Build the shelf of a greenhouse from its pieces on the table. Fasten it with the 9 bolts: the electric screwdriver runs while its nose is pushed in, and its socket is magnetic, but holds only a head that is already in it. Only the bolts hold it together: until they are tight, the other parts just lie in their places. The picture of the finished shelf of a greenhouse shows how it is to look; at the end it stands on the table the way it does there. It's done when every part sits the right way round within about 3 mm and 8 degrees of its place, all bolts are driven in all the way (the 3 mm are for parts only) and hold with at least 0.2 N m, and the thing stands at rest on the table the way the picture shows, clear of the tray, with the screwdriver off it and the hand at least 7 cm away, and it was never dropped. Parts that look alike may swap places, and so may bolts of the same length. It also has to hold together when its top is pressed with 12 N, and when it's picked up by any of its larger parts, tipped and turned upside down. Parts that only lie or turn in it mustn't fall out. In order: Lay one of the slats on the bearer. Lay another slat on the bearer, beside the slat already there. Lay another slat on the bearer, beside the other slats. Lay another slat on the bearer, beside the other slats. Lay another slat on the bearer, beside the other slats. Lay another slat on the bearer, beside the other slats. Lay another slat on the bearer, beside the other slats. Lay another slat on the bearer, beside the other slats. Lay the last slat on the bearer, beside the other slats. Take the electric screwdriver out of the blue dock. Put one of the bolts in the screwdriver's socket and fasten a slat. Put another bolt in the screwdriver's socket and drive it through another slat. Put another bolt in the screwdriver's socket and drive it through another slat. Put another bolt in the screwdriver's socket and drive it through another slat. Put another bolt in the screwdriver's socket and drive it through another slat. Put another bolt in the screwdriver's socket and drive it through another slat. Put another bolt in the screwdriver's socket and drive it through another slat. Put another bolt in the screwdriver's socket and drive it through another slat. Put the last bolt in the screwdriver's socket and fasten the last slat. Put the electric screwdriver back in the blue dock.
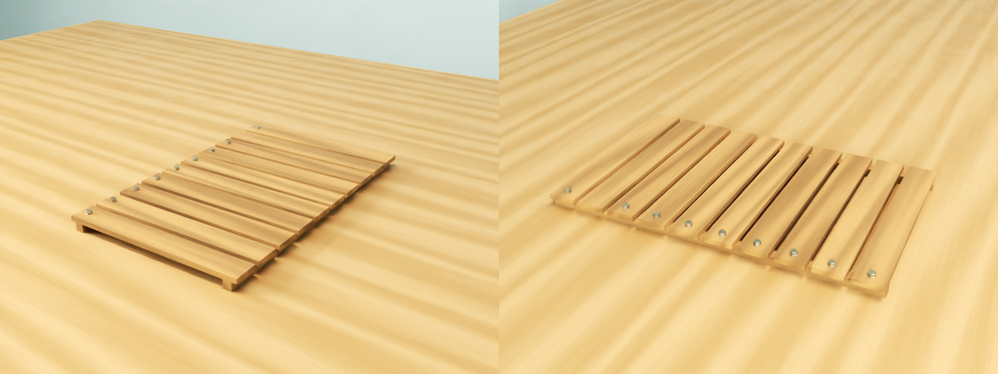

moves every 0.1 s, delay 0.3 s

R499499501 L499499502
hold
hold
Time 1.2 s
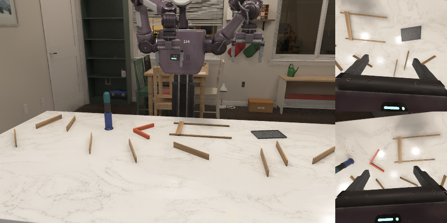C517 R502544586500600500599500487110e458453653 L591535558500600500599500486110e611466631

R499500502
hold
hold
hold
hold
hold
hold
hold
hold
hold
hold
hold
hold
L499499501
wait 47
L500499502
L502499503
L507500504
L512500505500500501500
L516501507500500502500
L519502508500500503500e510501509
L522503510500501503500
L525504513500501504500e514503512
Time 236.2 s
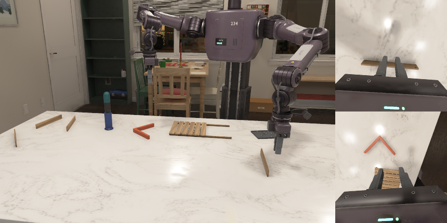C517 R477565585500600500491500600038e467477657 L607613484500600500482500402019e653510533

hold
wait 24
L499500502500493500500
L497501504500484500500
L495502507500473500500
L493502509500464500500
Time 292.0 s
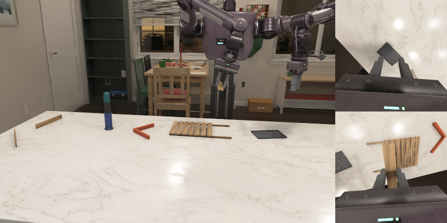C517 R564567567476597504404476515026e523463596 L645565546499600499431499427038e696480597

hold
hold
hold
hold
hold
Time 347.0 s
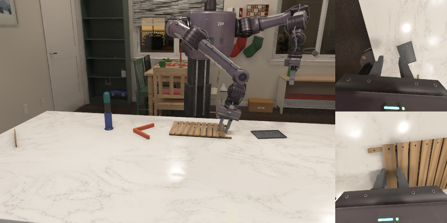C517 R570625565476597503404476514026e531509575 L657565582500600499464499407038e684479648

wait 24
R499500501501500500514
R499500501501500500504
R499500501500500500500
hold
hold
R499500501500500500495
R499499501500500500495
hold
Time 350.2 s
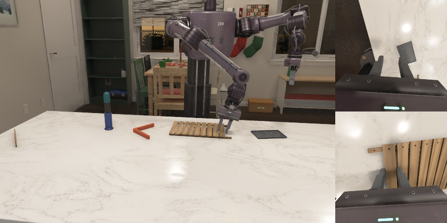C517 R570625565476597504404476514037e531509576 L657565582500600499464499407038e684479648

hold
R499496501500500500495
R499491501
R499481501500500499500
R499471501499500497514
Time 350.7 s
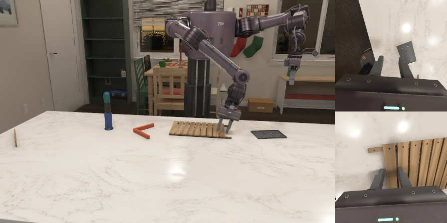C517 R570625565476597504404476514035e531509576 L657565582500600499464499407038e684479648

R497463501498500492504
R495460503498500486500
R495465504498500485500
R496474504498500488500
R498485503499500493500
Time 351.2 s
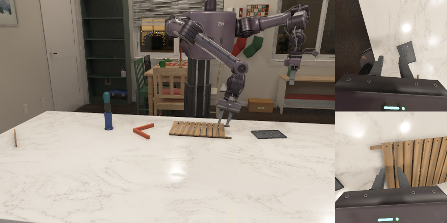C517 R570613565481598502403481514030e523500572 L657565582500600499464499407038e684479648

R500494502500500497500
hold
hold
hold
hold
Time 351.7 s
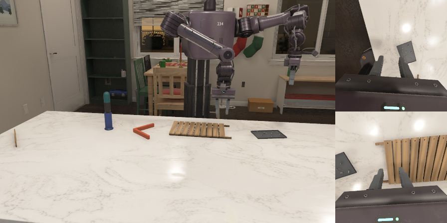C517 R568601566500600500401500514038e505493570 L657565582500600499464499407038e684479648

hold
hold
hold
hold
hold
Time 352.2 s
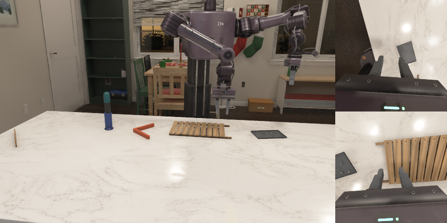C517 R568601566500600500401500514038e505493570 L657565582500600499464499407038e684479648

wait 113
R498500500500500500497
R491500499500501500500
R483501497500503500505
R470502494500506500500
R459503493500507500497
R452504492500508499500e462497508
R448504491500509500500
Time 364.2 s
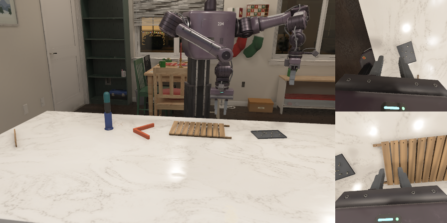C517 R565601565500600500401500516033e502493570 L657565582500600499464499407038e684479648

R448504491500509500500e458504514
R449504491500509500495e457510518
R447504492500509500500 Le499501497
R447502491500509500500e461509523
R447502491499509500500 Le499496496
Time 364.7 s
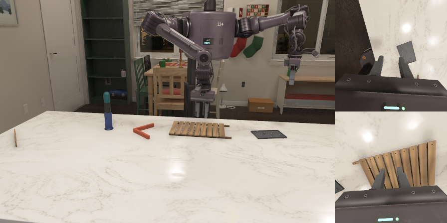C517 R540603560500600500405500532030e480493575 L657565582500600499464499407038e684479649

R445506493500509501495e469508524
R447504491500509500500 Le499496496
R447507493500509500500e476508523
R448504490499510501500 Le499497497
R448505491500510501500
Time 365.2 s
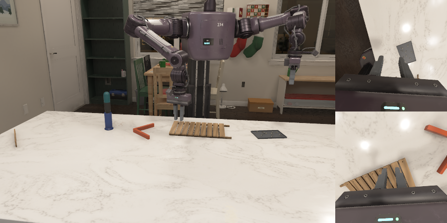C517 R511605554500600500412500548020e458496588 L656565582500600499464499407038e684480649

R449503488500509500500
R448505491500509500503
R448503492500509500500
R447502493500509500500
R447502492499509501500
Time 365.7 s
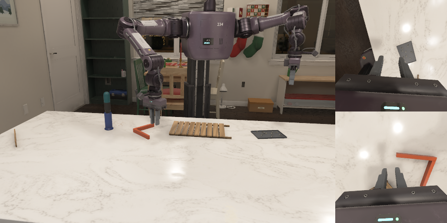C517 R485608548500600500421500561020e448498599 L656565582500600499464499407038e684479648

R449503490499509501495
R449503490500509500500
R449503490500509500500
R451503492500509501505
R454503493500508501500
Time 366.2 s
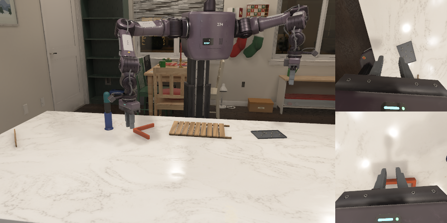C517 R453611542500600500434500575023e444499603 L656565582500600499464499407038e684480648

R465502495499506500500
R478500498499504500500
R489499500500502501500
hold
hold
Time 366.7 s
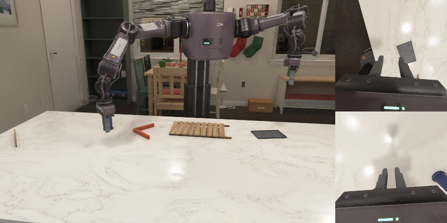C517 R428613536501600500446500584018e449504597 L656565582500600499464499407038e684480648

hold
hold
hold
hold
hold
hold
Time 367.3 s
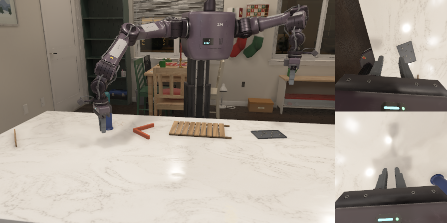C517 R425613536500600500448500585018e450505596 L656565582500600499464499407038e684480648

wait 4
B499498500
B498492500
B496485500
B494478500
B493472500
B491465500
